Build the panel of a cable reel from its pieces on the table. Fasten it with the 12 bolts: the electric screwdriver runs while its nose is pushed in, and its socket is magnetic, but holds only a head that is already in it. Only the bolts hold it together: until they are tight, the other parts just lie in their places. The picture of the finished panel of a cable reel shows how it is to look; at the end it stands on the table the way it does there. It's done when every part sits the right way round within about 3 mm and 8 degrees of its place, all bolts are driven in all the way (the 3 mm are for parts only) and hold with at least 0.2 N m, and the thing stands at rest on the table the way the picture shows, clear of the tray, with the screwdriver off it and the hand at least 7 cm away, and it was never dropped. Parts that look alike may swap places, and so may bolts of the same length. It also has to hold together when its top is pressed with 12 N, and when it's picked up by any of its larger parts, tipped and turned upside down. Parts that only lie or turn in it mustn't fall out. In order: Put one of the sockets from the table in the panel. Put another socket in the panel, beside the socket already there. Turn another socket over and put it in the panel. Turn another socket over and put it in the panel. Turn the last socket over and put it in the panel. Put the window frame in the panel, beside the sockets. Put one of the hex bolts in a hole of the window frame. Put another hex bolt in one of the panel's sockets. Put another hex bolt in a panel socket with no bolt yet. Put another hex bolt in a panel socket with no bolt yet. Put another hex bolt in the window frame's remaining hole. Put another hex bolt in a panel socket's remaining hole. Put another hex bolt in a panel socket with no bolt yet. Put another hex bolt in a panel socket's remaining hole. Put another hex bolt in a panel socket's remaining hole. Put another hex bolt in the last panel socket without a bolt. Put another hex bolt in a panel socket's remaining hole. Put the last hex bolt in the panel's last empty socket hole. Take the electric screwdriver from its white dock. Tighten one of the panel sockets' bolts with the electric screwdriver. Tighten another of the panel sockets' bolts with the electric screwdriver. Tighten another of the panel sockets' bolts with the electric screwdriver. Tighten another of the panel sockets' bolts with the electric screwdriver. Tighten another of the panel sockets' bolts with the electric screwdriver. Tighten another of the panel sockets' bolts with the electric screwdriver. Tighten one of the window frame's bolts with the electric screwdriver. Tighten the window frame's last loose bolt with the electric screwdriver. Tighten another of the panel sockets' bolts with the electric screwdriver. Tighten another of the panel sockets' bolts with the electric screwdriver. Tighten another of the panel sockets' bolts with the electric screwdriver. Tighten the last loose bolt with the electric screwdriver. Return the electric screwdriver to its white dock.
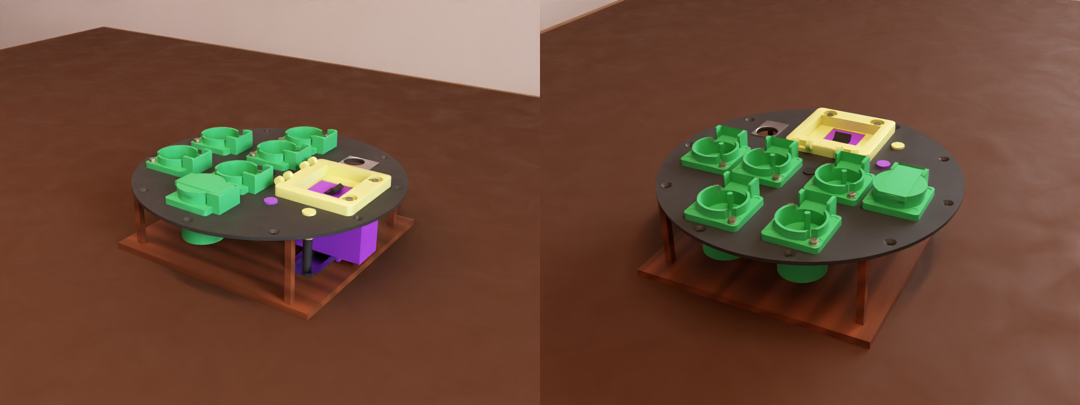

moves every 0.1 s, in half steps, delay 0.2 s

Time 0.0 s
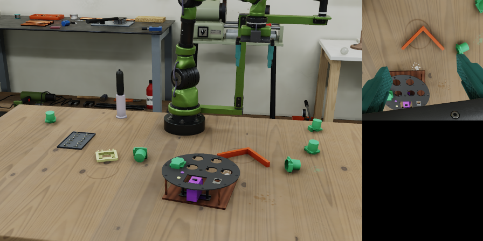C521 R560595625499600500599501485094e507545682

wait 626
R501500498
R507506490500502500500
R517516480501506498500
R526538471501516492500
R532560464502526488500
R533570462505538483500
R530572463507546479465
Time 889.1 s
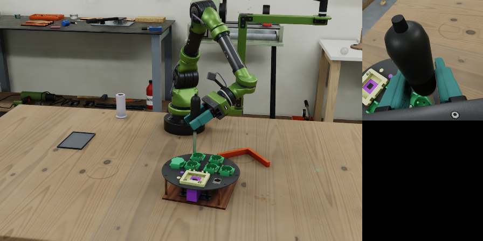C521 R505632585419550469464500593036e518554652

hold
hold
hold
hold
hold
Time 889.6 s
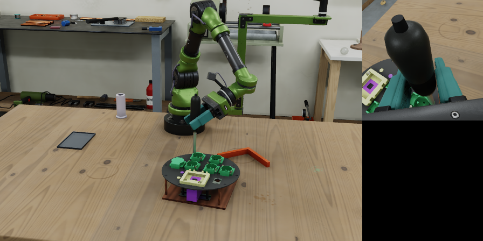C521 R505632585419550469464500593036e518554652

hold
hold
hold
hold
hold
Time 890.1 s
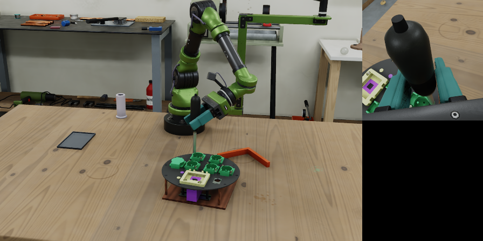C521 R505632585419550469464500593036e518554652

hold
R497506501497498497500
R497502503
R495500509489500494500
R491502516482502490500
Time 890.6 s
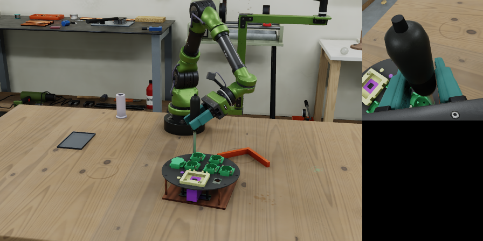C521 R505632585420550468464501593036e517553653

R488502524475500486500
R487504527471500485500
R488506525473500487500
R490506524475502486500
R491508522477502486500
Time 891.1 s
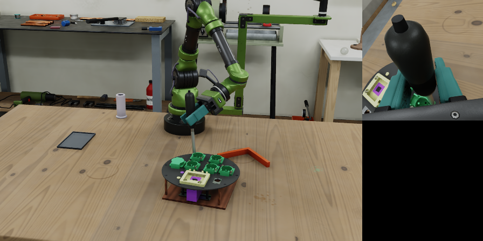C521 R502632591425551458465523591036e514550661

R491508520479500487500
R493506515484500491500
R497504510492500493500
R499500504495500496500
R499494502
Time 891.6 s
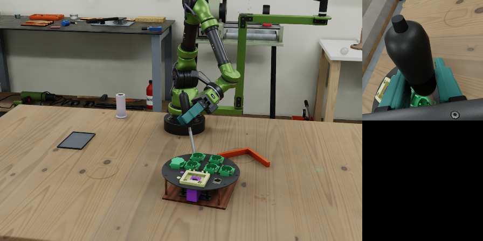C521 R500633596429549449468543585036e511547668

R502492501
hold
hold
hold
hold
hold
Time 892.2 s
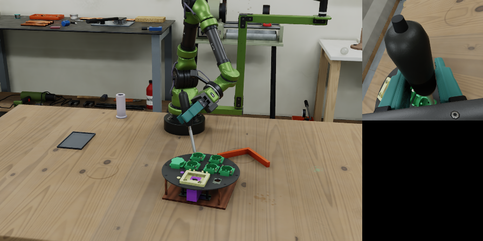C521 R500633596430549448469545584036e511547669

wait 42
R500498500
R500496500
R501492498502500501500
R521482486507500504500
R547474471517500507500
R561476465520500510500
R561484467520500510500
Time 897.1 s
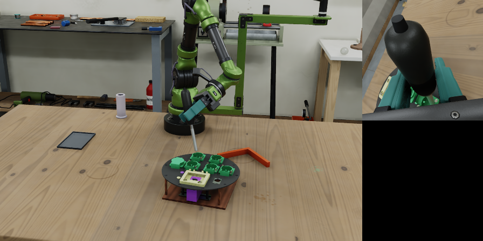C521 R503630594429549450468541586036e511547669

R550496474516500509500
R535508482511500506500
R518512489
R508510496
R501506498500498500500
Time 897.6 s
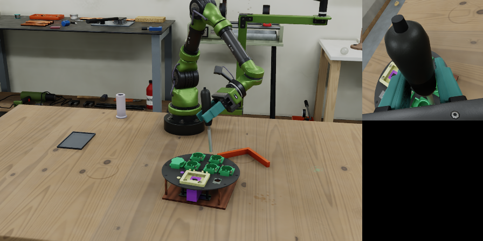C521 R516629587425551458466525591036e518551658

R500506500
R499504497
R501502496
R502500494502500501500
R504498493503500503500
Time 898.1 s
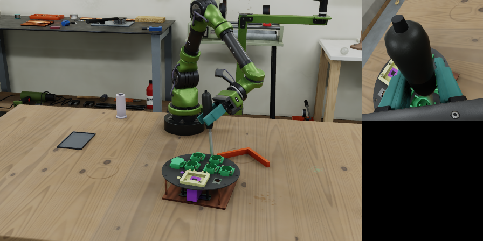C521 R516630586425551457465525590036e519552656

R505498491507500504500
R505498491509500505500
R505500491509500505500
R505500491513500506500
R508500488515500507500
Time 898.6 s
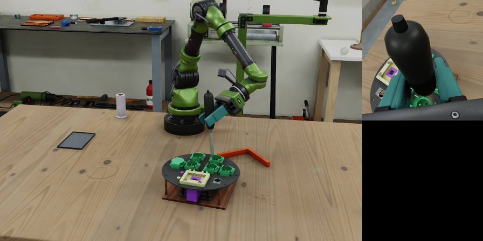C521 R517630584423551461465517592036e520553654

R509502486516500509500
R508502488515498507500
R505502491511498506500
R504504495507500504500
hold
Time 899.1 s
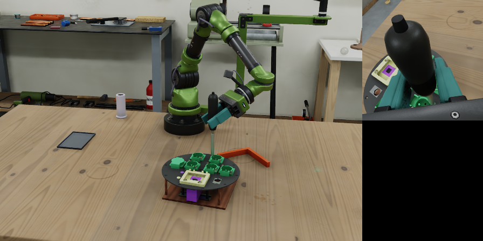C521 R519629581420550467464504593036e523557650

hold
hold
hold
hold
hold
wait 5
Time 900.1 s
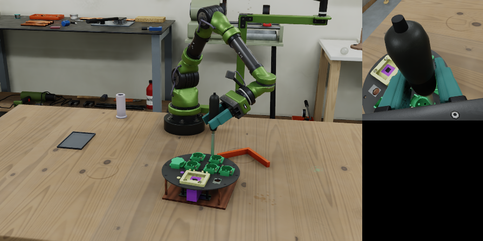C521 R519630581419550468464501593036e524558648

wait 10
R499504502
R499506502503500499500
R499508502
hold
hold
R501506503
